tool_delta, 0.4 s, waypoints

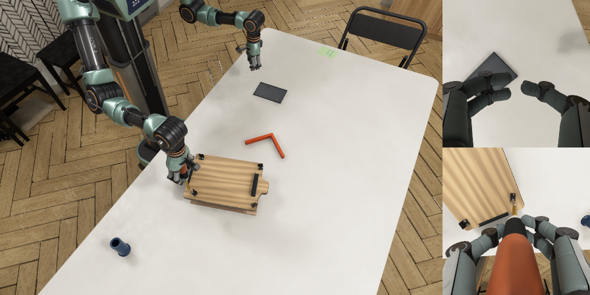R -173 863 472, -1 100 -1, -53 -2 -85, 18, tips 0 -22 145, 12 14 146, -12 13 146. L 100 953 1103, 0 100 1, -31 -1 95, 11, tips 0 14 130, 12 -14 131, -12 -14 131. Base. Camera 1088, -4 83 56, 100 5 0

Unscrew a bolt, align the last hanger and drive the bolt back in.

R500498499500498596485t500531485i500475487m500474486 L500500500500500500499i500500500m500501500 B500500500
